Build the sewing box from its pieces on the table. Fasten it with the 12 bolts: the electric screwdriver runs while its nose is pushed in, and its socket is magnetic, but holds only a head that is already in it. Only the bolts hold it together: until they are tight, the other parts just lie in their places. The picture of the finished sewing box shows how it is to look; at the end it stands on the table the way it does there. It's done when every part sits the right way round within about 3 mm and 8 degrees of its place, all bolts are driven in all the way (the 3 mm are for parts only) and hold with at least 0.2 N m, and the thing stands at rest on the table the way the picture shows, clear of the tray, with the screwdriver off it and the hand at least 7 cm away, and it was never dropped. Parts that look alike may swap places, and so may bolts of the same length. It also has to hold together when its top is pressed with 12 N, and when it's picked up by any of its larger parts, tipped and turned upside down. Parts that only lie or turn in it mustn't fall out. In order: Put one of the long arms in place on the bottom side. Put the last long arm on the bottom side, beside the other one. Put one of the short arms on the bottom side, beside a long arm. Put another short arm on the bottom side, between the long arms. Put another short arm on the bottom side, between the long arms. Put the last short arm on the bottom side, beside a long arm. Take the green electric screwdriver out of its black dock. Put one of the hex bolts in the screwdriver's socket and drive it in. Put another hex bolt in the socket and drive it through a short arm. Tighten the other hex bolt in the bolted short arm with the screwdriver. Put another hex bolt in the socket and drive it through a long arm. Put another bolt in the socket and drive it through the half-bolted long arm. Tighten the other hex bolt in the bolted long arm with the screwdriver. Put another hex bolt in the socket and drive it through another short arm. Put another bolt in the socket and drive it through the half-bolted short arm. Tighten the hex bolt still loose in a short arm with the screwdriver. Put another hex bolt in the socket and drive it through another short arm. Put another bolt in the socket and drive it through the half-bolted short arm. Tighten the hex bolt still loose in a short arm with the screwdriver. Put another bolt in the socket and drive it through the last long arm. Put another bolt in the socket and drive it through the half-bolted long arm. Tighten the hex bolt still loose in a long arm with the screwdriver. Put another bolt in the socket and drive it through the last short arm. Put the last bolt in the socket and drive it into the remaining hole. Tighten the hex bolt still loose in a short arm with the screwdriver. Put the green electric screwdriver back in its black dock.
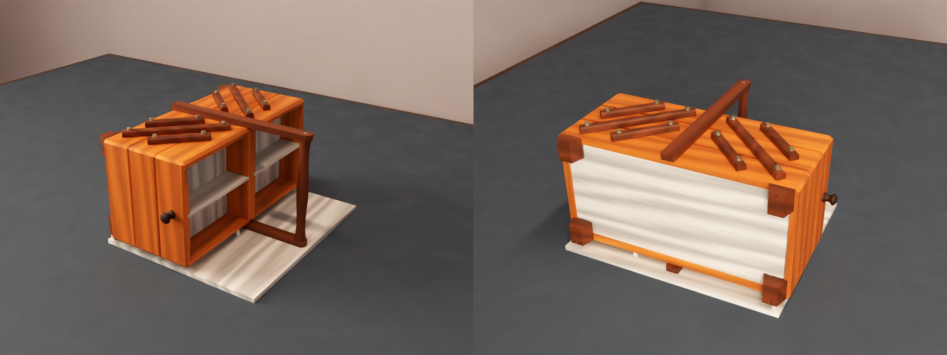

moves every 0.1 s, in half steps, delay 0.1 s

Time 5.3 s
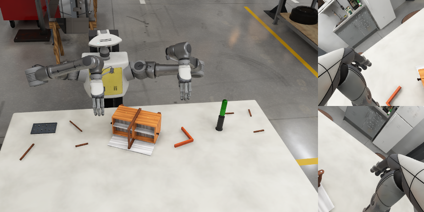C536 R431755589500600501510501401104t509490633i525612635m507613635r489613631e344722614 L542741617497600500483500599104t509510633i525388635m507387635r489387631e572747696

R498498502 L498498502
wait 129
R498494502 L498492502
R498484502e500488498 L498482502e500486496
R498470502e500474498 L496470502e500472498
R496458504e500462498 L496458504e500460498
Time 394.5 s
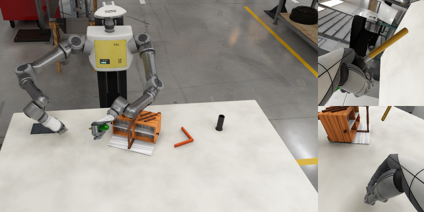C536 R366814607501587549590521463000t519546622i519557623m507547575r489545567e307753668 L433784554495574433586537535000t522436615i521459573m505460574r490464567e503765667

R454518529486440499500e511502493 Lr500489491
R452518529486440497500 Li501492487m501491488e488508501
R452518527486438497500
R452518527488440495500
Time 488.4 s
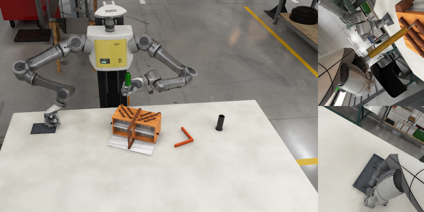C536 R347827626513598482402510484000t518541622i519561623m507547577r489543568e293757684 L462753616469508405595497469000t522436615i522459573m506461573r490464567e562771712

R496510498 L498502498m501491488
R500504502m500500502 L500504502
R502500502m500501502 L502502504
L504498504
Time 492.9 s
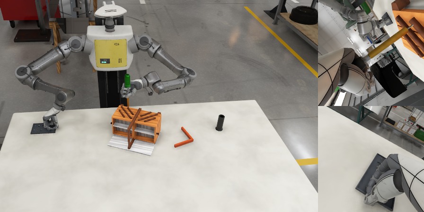C536 R346830625513597482402510483000t519544622i520557623m507548573r489544565e294767688 L462754615469508405595497469000t522436615i522459573m506461573r490464567e561773712

Rm500500501 Lr500489492
Rm500500501
Rt500502500r500500501 L500500502m501491489
Rm500500501 L502500504
L502502504
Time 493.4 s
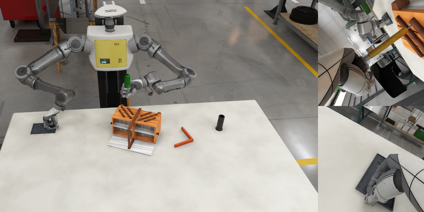C536 R346830625513597482402510483000t519544622i520557623m507547574r489544566e294767688 L462755615469508405595497469000t522436615i522459573m506460573r490464567e561773712

L502502504
L502504502
L500502502r499490491
L498500500
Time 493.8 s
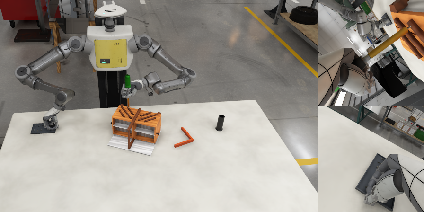C536 R346830625513597482402510483000t519544622i520557623m507547574r489544566e294767688 L462756616469508405595497469000t522436615i522459573m506460573r490464567e561774713

Lm500491488r498490491
L496498500
hold
L500498502
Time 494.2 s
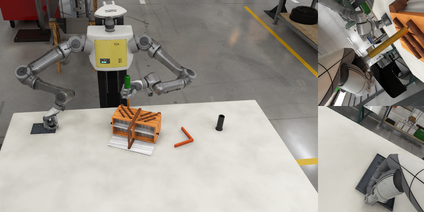C536 R346830625513597482402510483000t519544622i520557623m507547574r489544566e294767688 L461756615469508405595497469000t522436615i522459573m506461573r490464567e561774712

L504498504m499491489
L506498504r499489492
L504498504
L504498504
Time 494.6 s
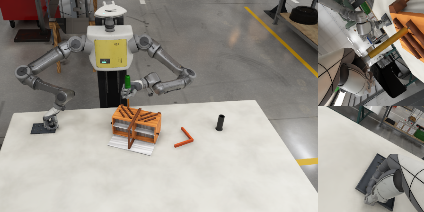C536 R346830625513597482402510483000t519544622i520557623m507547574r489544566e294767688 L462756616469508405595497469000t522436615i522459573m505461573r490464567e561774713

L502498504
L498498504
L494498502m500491489
hold
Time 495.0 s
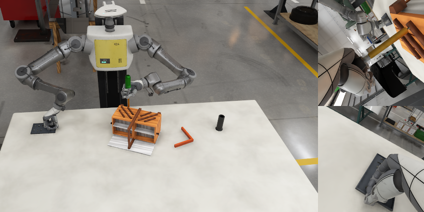C536 R346830625513597482402510483000t519544622i520557623m507547574r489544566e294767688 L462756616469508405595497469000t522436615i522459573m505461573r490464567e561774713

hold
hold
Lm501491488
hold
